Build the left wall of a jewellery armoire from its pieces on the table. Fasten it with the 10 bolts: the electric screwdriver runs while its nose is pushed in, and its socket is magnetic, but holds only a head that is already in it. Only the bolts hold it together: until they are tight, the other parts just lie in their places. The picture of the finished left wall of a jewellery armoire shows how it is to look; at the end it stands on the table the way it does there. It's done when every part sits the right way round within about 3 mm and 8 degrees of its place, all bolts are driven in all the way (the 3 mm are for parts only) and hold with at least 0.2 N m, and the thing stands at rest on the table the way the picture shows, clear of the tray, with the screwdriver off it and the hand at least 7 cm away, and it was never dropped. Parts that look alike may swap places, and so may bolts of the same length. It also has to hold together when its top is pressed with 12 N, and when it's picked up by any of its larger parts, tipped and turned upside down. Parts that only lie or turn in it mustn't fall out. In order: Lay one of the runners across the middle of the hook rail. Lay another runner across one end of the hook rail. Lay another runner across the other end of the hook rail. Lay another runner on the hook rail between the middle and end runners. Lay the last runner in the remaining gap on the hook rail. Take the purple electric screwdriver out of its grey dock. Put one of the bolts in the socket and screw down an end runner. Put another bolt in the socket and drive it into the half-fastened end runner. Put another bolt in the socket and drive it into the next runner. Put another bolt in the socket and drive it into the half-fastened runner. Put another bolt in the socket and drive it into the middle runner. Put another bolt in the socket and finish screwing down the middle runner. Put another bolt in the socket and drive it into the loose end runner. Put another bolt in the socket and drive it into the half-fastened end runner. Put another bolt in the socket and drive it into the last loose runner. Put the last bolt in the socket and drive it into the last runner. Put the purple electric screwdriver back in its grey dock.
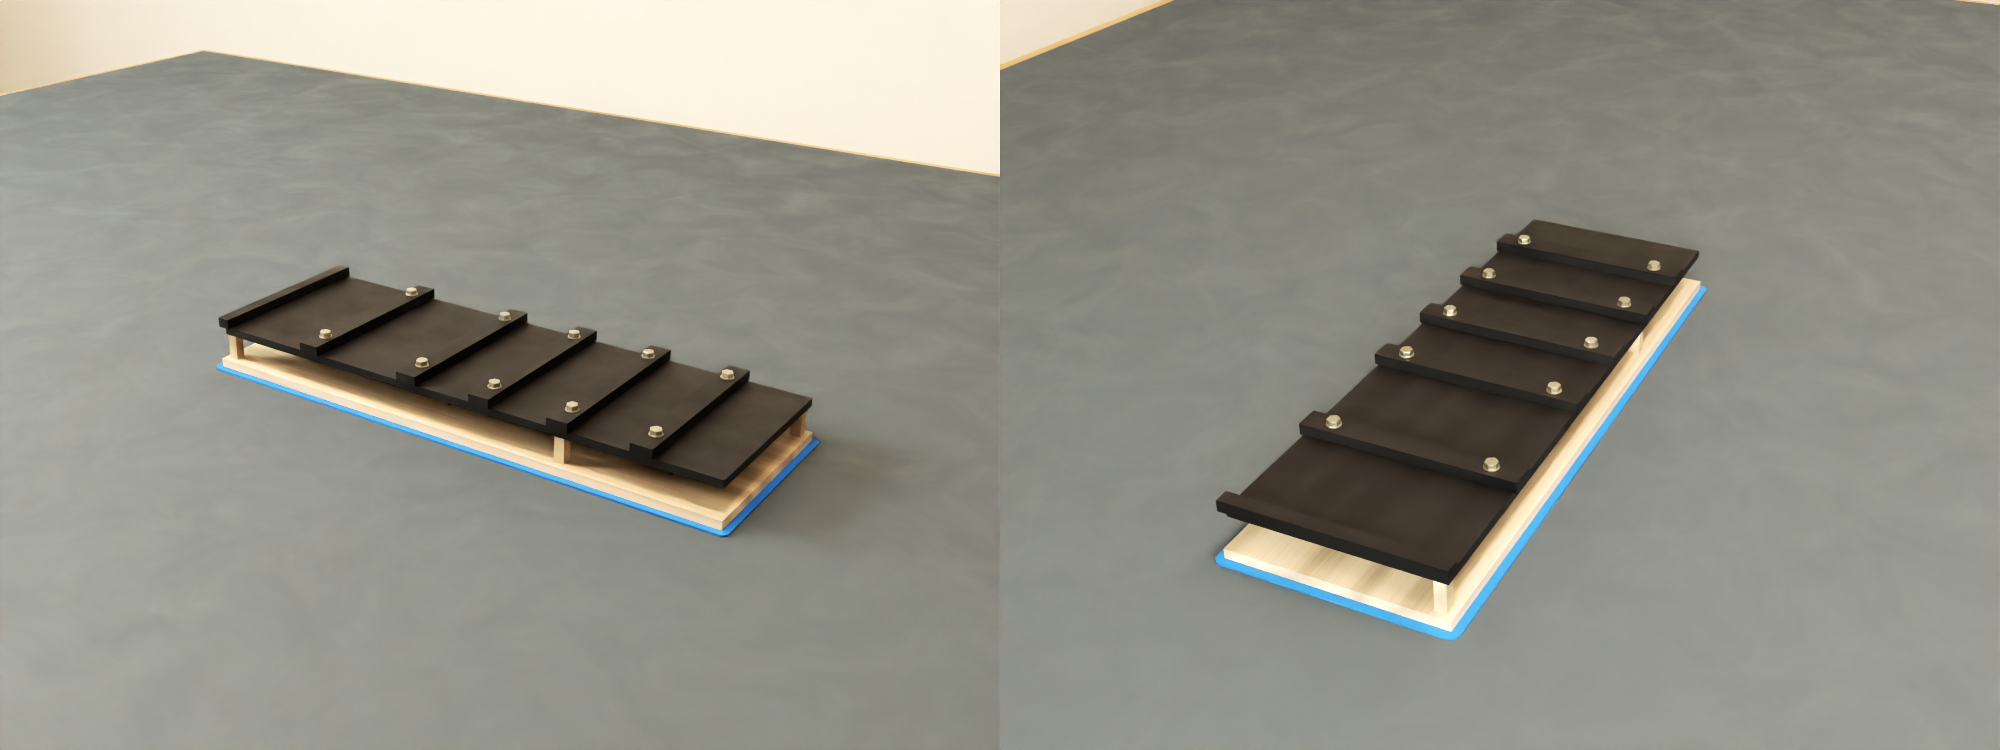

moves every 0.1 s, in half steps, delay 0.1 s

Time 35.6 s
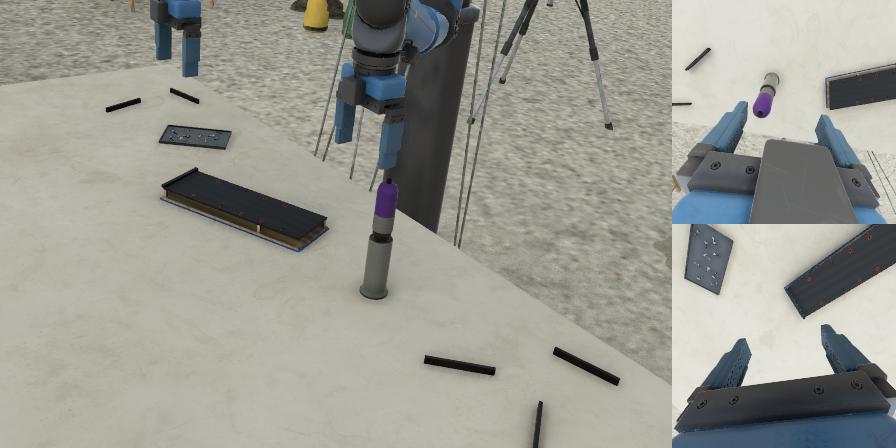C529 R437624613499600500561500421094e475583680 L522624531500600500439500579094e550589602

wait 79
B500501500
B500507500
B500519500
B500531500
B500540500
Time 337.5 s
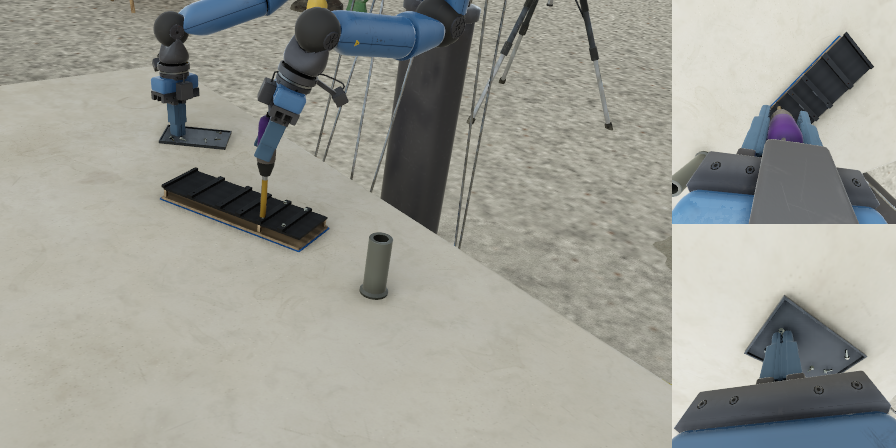C529 R427682670507599492571501570002e486594712 L481645570466594496491501600038e558595628

R505462494502514501500
R515466481503538502500
R523476470506560502500
R527488465508568503500
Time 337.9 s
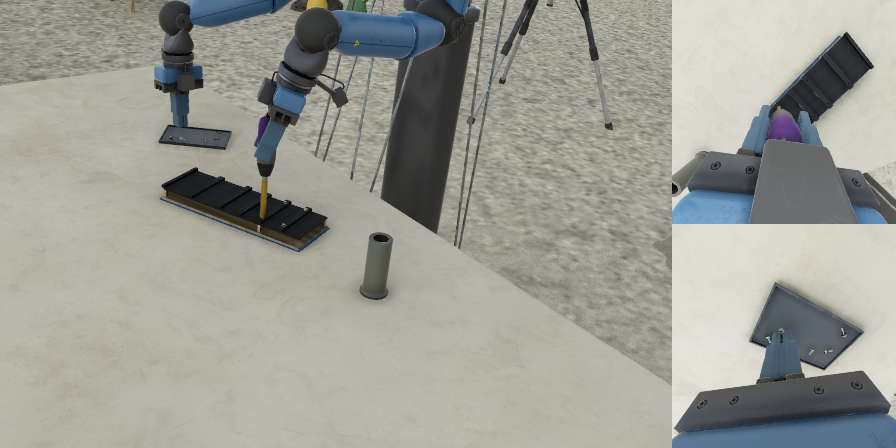C529 R430676668504600492584501554002e490595714 L481645570466594496491501600038e558595628

R527494465509570502500
R527496468509572502500
R524494468510572500500
R526496470510572497500
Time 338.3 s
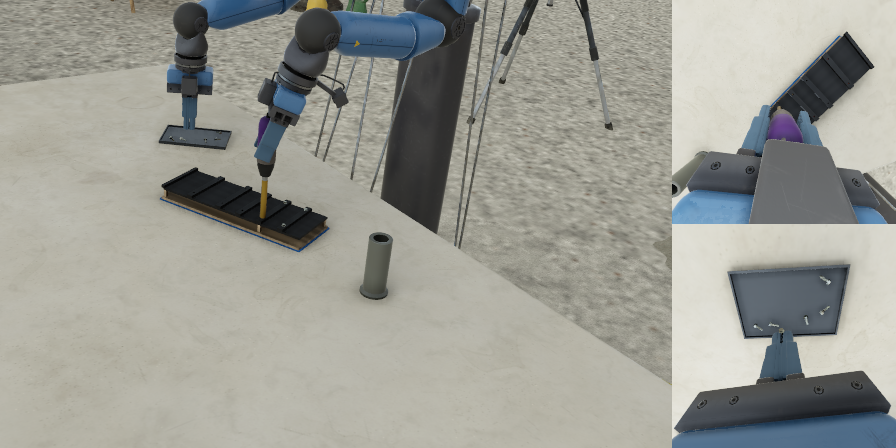C529 R436674661499600498600501504002e492595715 L481645570466594496491501600038e558595628

R529496469510572497500
R532494469511570496500
R532494472513570493500
R532496472514570488500
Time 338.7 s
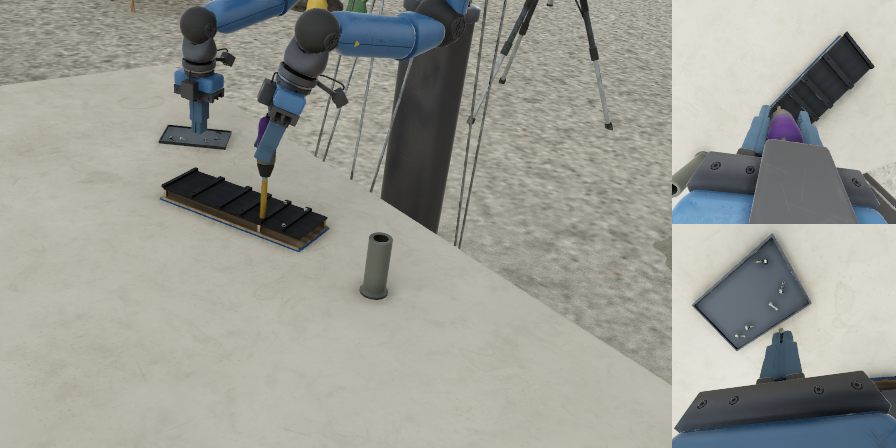C529 R443673654502600506588501452002e490594711 L481645570466594496491501600038e558595628

R532496469515568484500
R533494467515568481500
R533494467514568478500
R534494466514566473500
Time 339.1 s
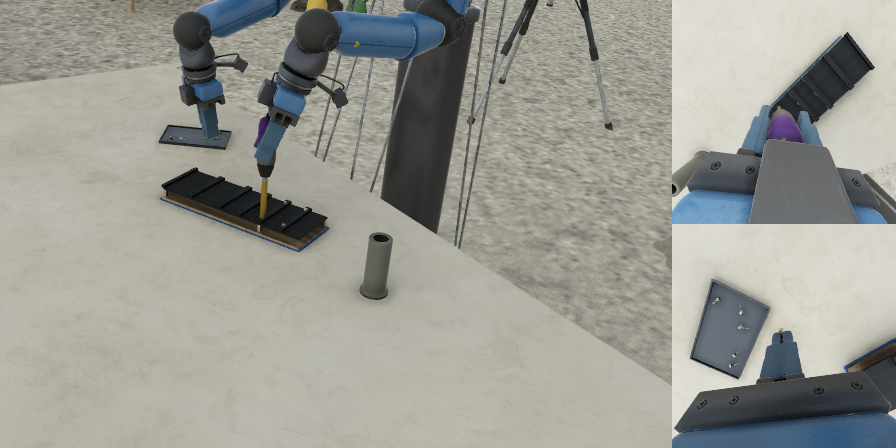C529 R450672647519597512552500414002e485593703 L481645570466594495490501599038e558595628

R534492466512564469500
R535492464507562465500
R535492464503562464500
R534494463499560462500
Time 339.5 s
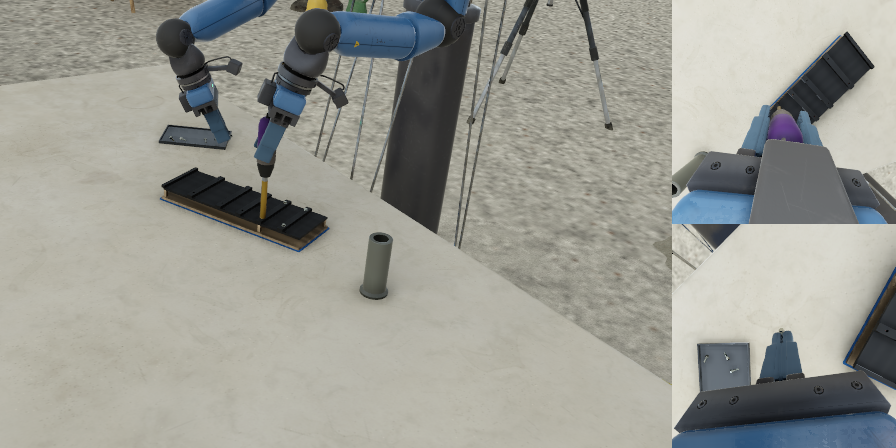C529 R458670640546589503506500400002e479590696 L481645570466594496491501600038e558595628

R531492460493560459500
R528492461488560460500
R528492461484558462500
R526492460480558464500
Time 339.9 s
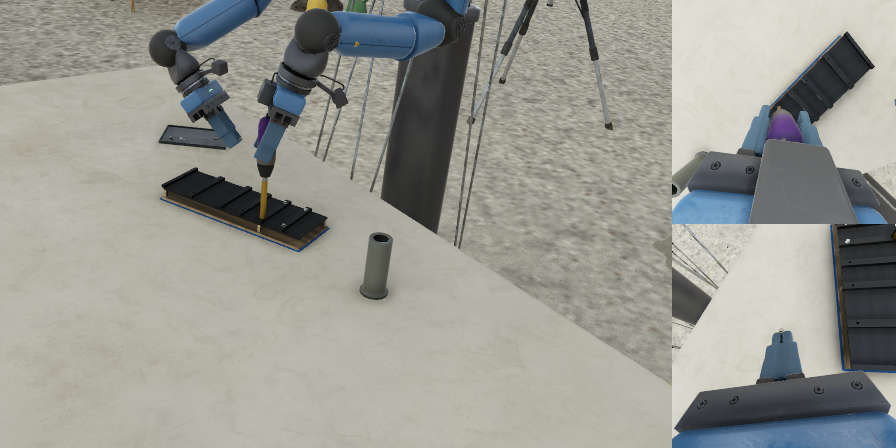C529 R465669631565571473461500408002e476590697 L481645570466594496491501600038e558595628

R525492458477560464500
R522492462472560468500
R521494460468556473500
R525496451472550478500
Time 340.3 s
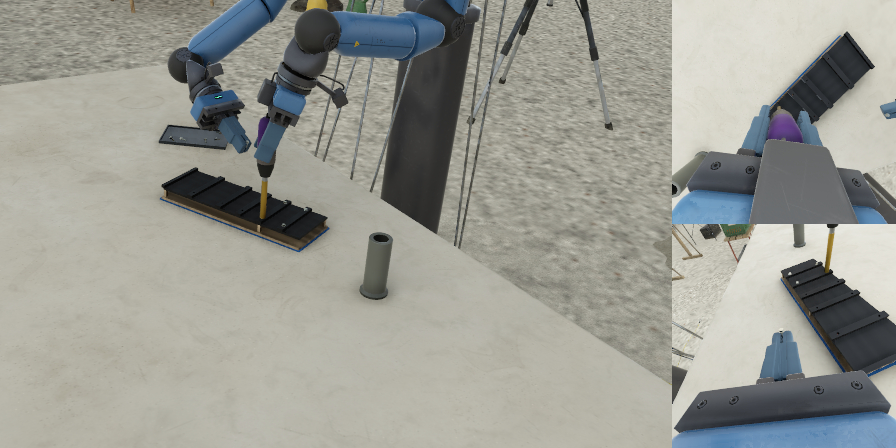C529 R470667622560545434426500433002e481592704 L481645570466594496491501600038e558595628

R524498446477540484500
R522502452488524493500
R520506465494510498500
R512504481
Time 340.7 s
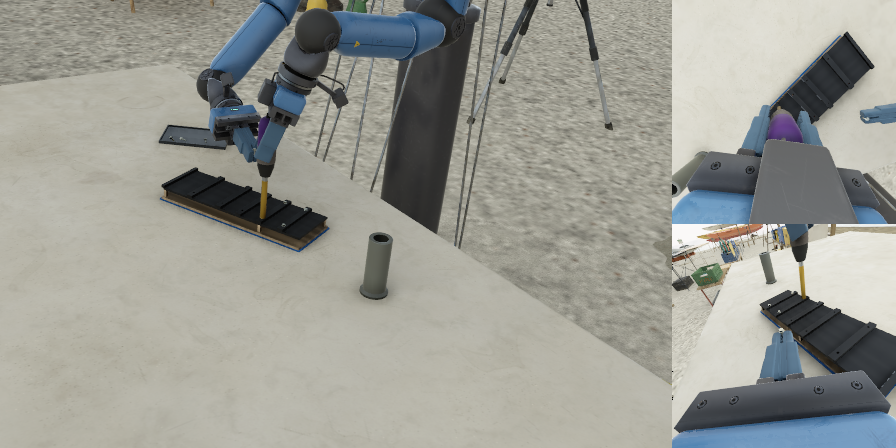C529 R475666612545529416412501453002e485593705 L481645570466594496491501600038e558595628

hold
R500500500
hold
hold
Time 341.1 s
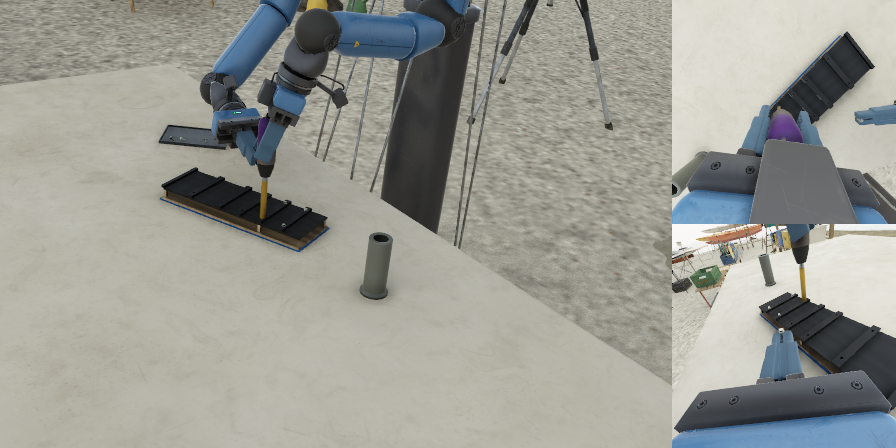C529 R476667611545528415411500453002e485593704 L481645570466594496491501600038e558595628

L500510503
L500514503
L500516503
L500518503
hold
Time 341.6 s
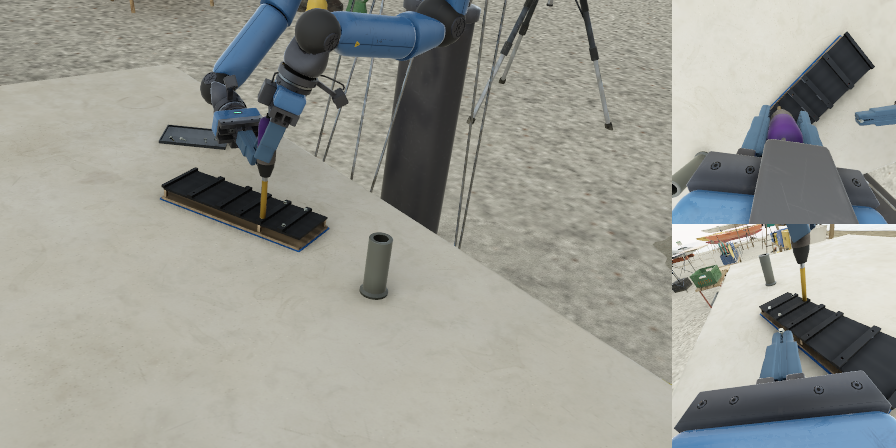C529 R476667611545529415412500453002e485593704 L481645570466594495491502600038e558595628

L500516500
L499490502
L499460502
L499458502
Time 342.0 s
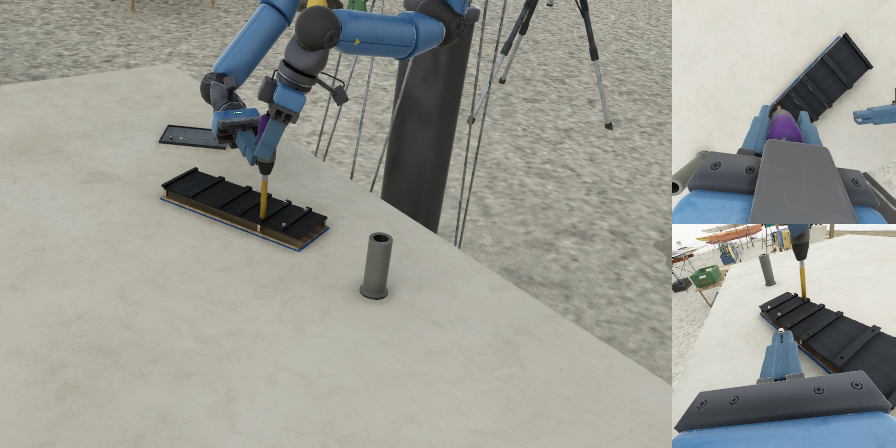C529 R476667610545529415412500453002e485593704 L481643570466594496491501600038e558595628

hold
L500492503
hold
hold
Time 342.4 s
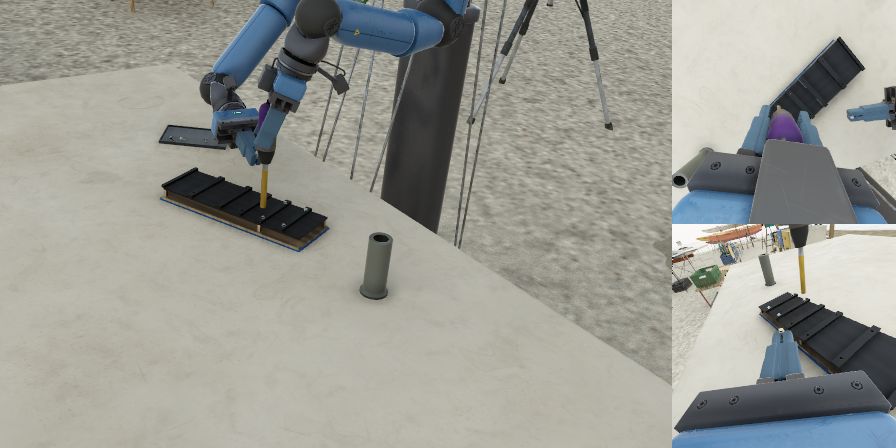C529 R476667610545529415412500453002e485593704 L481639571466594496491500600038e557595628

hold
hold
hold
hold
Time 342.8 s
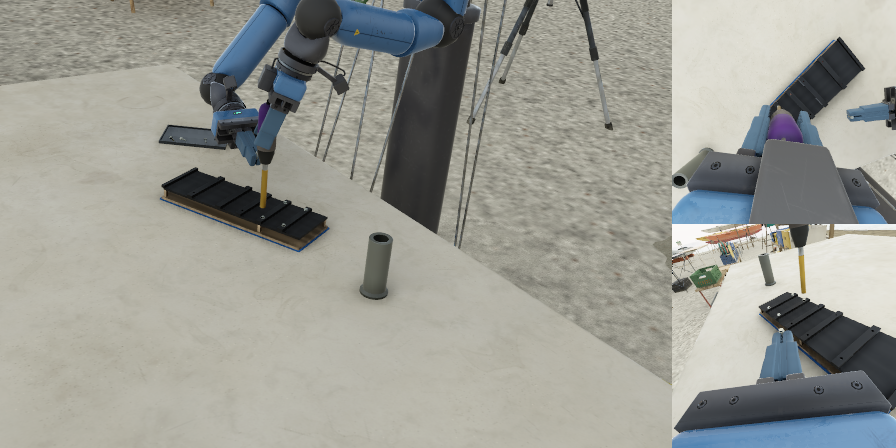C529 R476667610545529415412500453002e485593704 L480639571466594496491500600038e557595628

L499494507500498500500
L496486522500492500500
L491478541500484500500
L488470561500476500500
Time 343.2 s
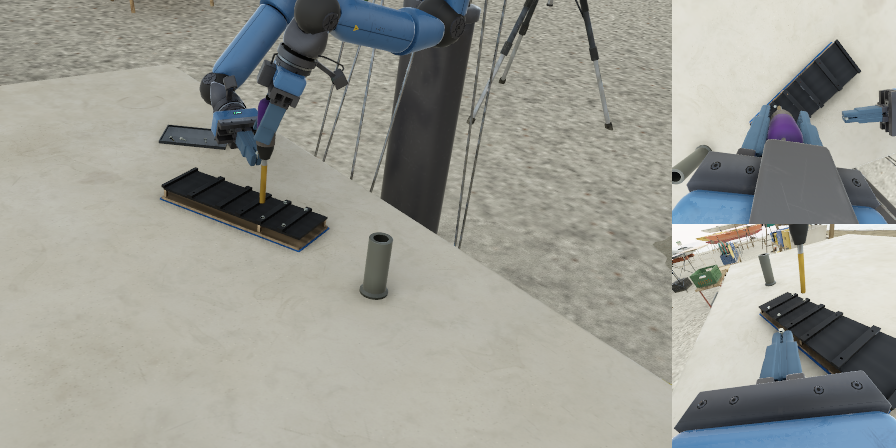C529 R476667610545529415412500453002e485593704 L480637574466594495487501599038e558595629

L485464575500472500500
L484460579500470500500
L486460577502472501500
L488466574502476501500
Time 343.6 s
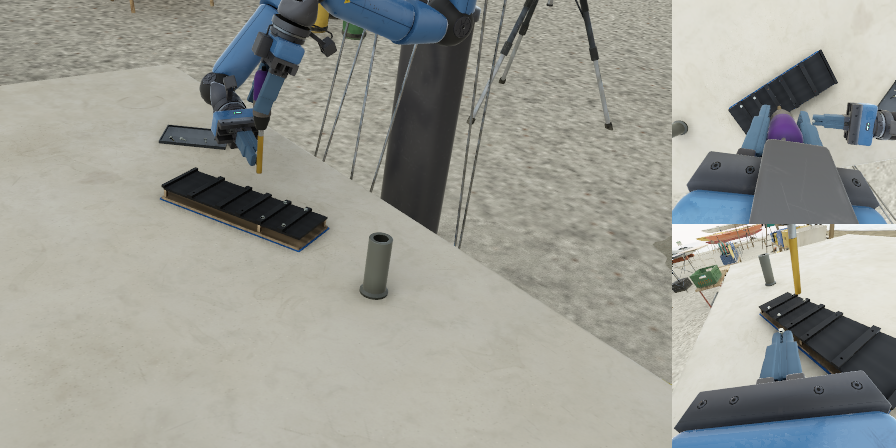C529 R476667610545529415412500453002e485593704 L476629590468594487465501594038e563595633

L487476566500482500500
L486490557500488500500
L488500551
L493502542
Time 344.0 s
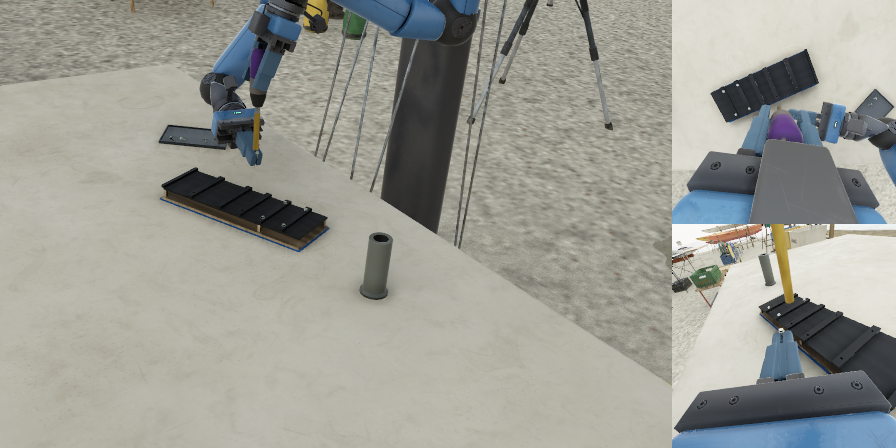C529 R476667610545529415412500453002e485593704 L473625604469594483454501589038e565595634

L497500530
L499498514
hold
hold
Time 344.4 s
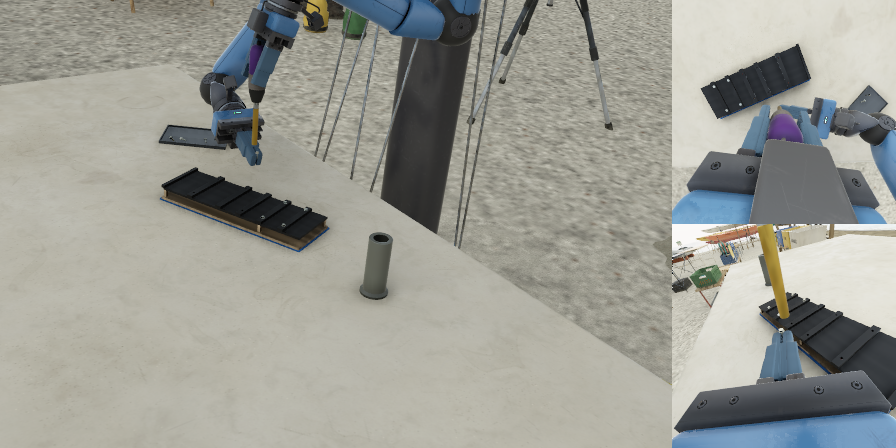C529 R476667610545529415412500453002e485593704 L473626609469594483454501589038e565595634

hold
hold
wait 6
L502502504
L507510508
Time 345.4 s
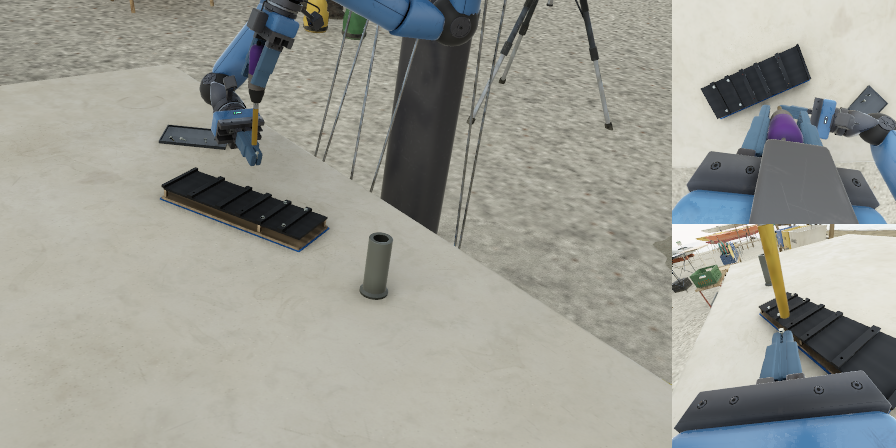C529 R476667610545529415412500453002e485593704 L472626609469594483454501589038e565595634

L510514510
L507514508
R500498500 L503510502
L503508500
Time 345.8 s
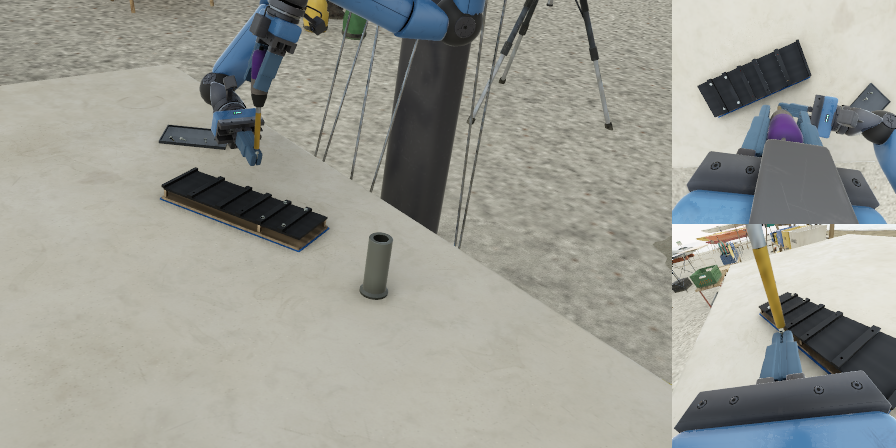C529 R476667610545529415412500453002e485593704 L474629610469594483454501589038e568595634

L502504501
L502502501
hold
L503500500
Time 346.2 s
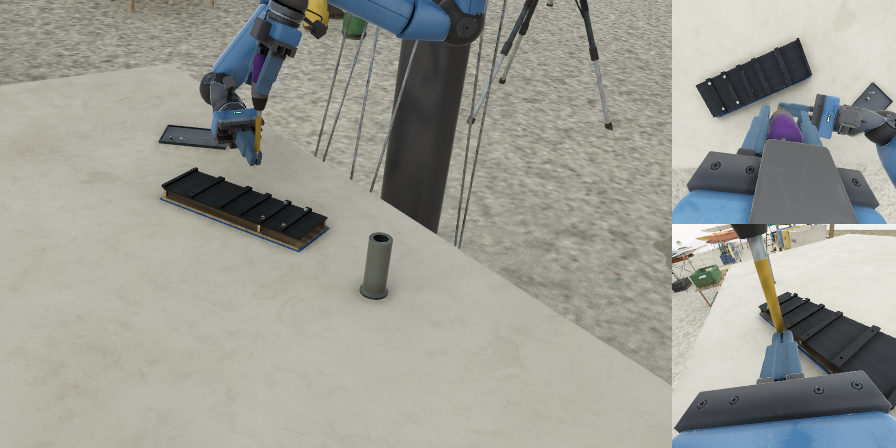C529 R476667610545529415412500453002e485593704 L474630610469594483454501589038e568595635

hold
L501500498
L498500499
hold
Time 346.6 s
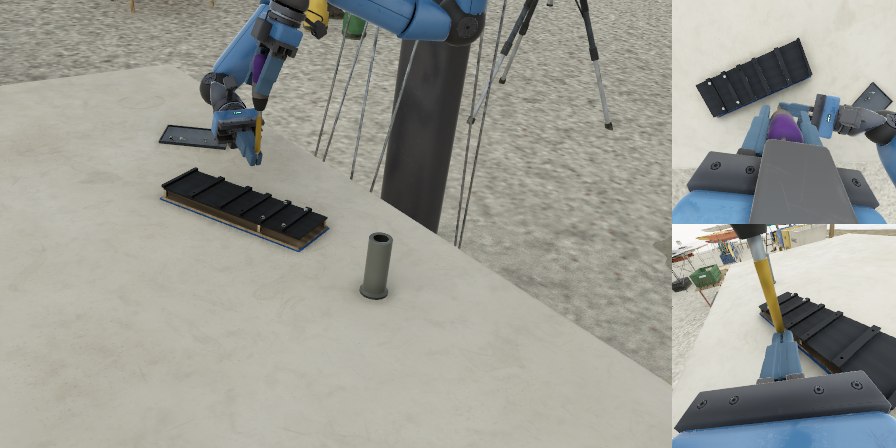C529 R476667610545529415412500453002e485593704 L474630610469594483454501589038e569595635

L497498500
L498498499
L501500498
L504500498
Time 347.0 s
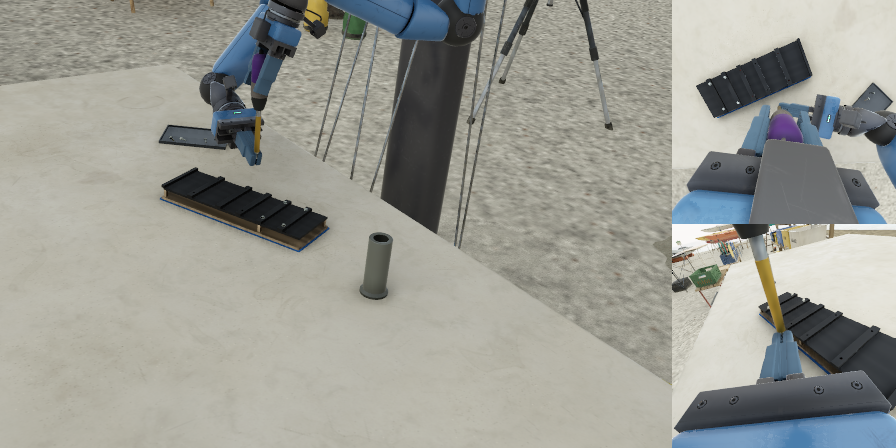C529 R476667610545529415412500453002e485593704 L474630610469594483454501589038e568595635

L504498501
L500498503
hold
hold
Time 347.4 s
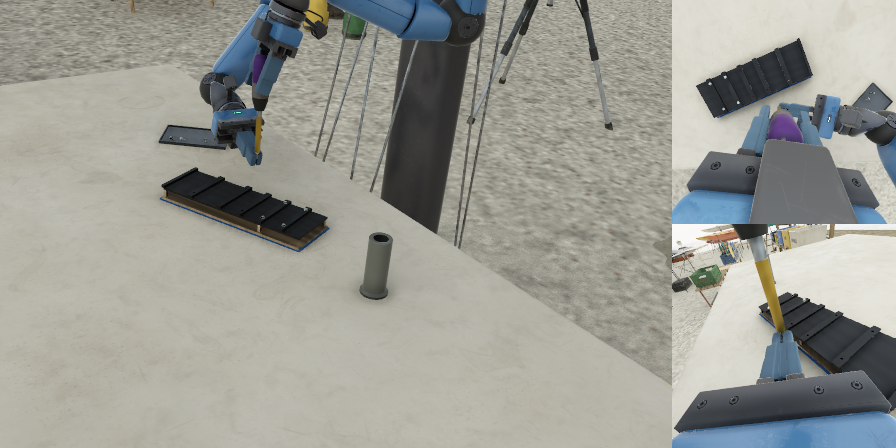C529 R476667610545529415412500453002e485593704 L474630610469594483454501589038e568595635

hold
hold
hold
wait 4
L502500501500512500500
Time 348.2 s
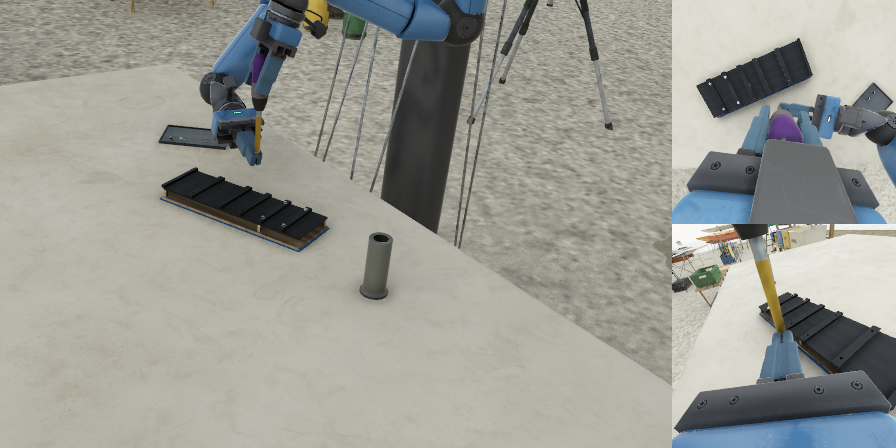C529 R476667610545529415412500453002e485593704 L474630610469594483454501589038e568595635

L502500501500524500500
L500500503501530498500
L500500503501534498500
L499500504500538500500
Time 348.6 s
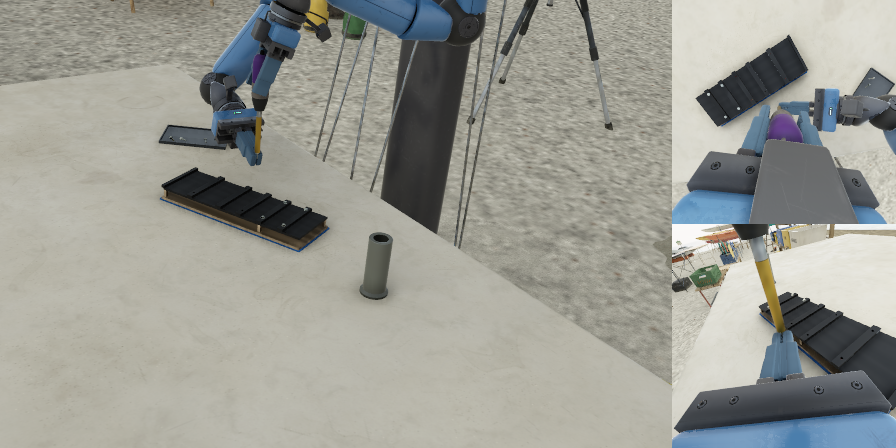C529 R476667610545529415412500453002e485593704 L474630610467594489471501596038e569595635

L501498506500538500500
L501498506500538500500
L499498504501538498500
L499498504501536498500
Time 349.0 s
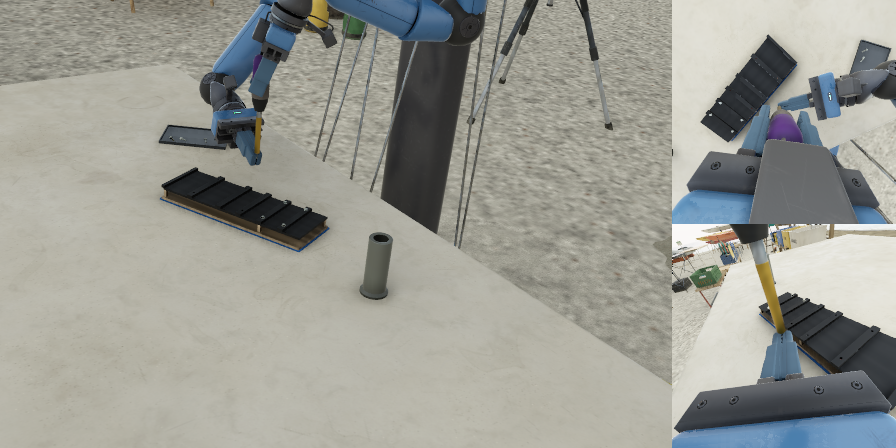C529 R476667610545529415412500453001e485593704 L474631611466594499500501600038e569595635

L500498503502532501500
L500500503502512501500
L500500500502490501500
L500500500500488500500
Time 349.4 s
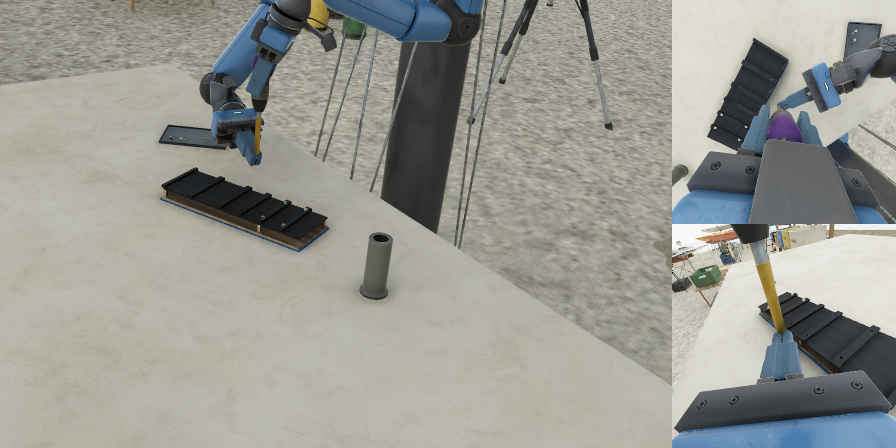C529 R476667610545529415412500453001e485593704 L474631611466594504516501599038e567595635

hold
hold
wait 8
R500498500500500500514
R500500500500500500510
